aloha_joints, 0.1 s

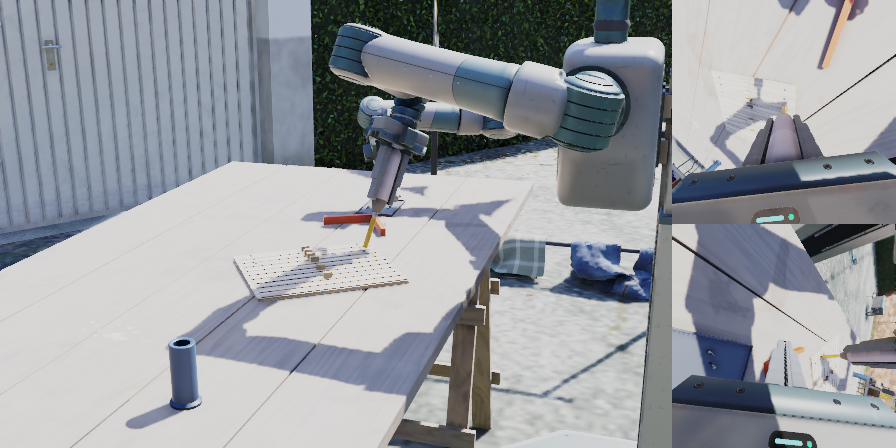R joints 58 47 -56 80 114 -100 13, 561 -269 63, -40 60 -69, -15 70 70, 2. L joints 103 -5 -107 97 -86 98 61, 520 -45 123, 17 43 -89, -58 -68 -44, 35. Torso joints 619. Base. Camera -40 1696 618, 34 -89 -29, -94 -35 -2
[1.792, -0.092, -1.862, 1.694, -1.494, 1.709, 1.060, 0.27, 1.019, 0.829, -0.980, 1.393, 1.993, -1.742, 0.228, 0.01, 0.619, 0.000, 0.000, 0.000]

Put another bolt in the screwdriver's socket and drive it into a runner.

[1.831, -0.091, -1.786, 1.684, -1.429, 1.686, 1.050, 0.00, 1.022, 0.817, -1.043, 1.411, 2.105, -1.725, 0.783, 0.00, 0.618, 0.000, 0.000, 0.000]
